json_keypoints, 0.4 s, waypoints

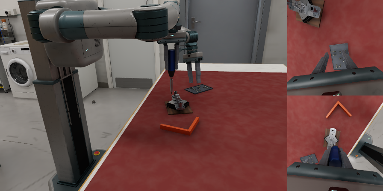R 508 48 216, 0 0 -100, -94 -34 0, 34. L 607 296 65, 13 -22 -97, -68 69 -25, 56. Base. Camera 672 -957 488, -28 88 -38, 96 27 -6
{"right": {"points": [508.5, 48.0, 335.5, 533.9, 57.2, 215.5, 483.0, 38.6, 215.5]}, "left": {"points": [591.3, 322.0, 180.6, 581.4, 321.9, 55.1, 633.4, 269.6, 74.2]}, "base": [0.0, 0.0, 0.000]}

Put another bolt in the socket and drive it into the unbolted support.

{"right": {"points": [502.6, 38.3, 304.1, 523.5, 44.8, 184.1, 481.3, 31.6, 184.2]}, "left": {"points": [593.9, 306.8, 167.4, 595.9, 348.0, 48.4, 634.9, 282.6, 50.9]}}
